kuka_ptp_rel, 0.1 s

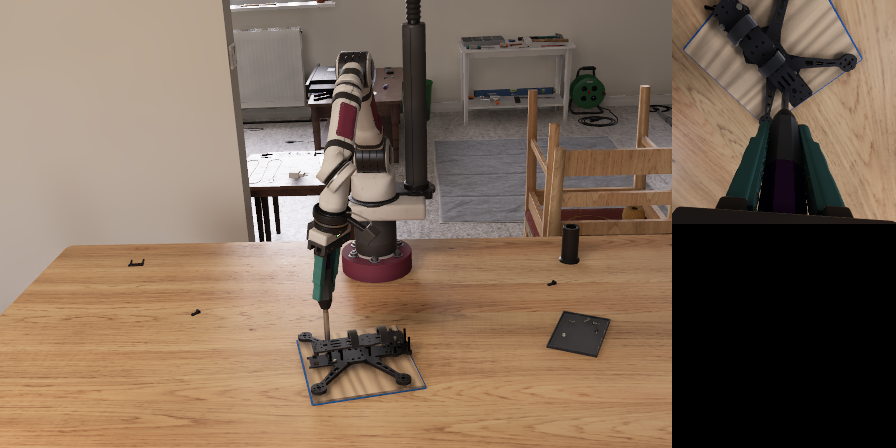R joints 5 33 89 -31 73 100, 419 -79 159, -9 -16 -98, 86 -50 1, 28. Camera 1703 94 830, -92 -10 -38, -9 99 -6

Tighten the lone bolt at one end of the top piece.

GRIP(0.0)
